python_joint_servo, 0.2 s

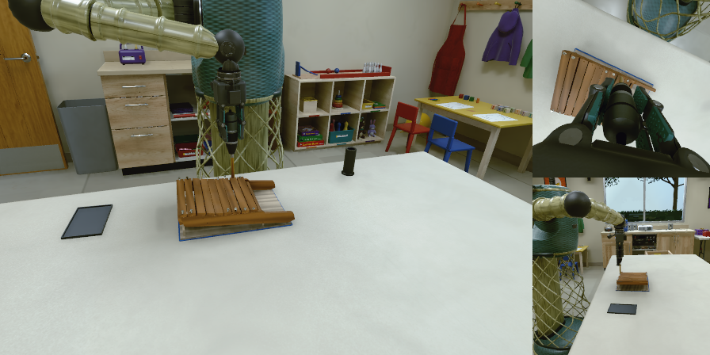R joints 93 36 78 125 86 80 71, 553 -24 212, -1 0 -100, -32 95 1, 35. Torso joints 730. Base. Camera 1463 4 517, -89 8 -45, 8 100 2
arm.servo_j([1.619, 0.623, 1.354, 2.180, 1.503, 1.393, 1.232])
arm.gripper.move(0.035)
torso.move(0.730)
base.move(0.000, 0.000, 0.000)

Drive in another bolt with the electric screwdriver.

arm.servo_j([1.632, 0.619, 1.361, 2.186, 1.513, 1.407, 1.694])
arm.gripper.move(0.025)
torso.move(0.719)
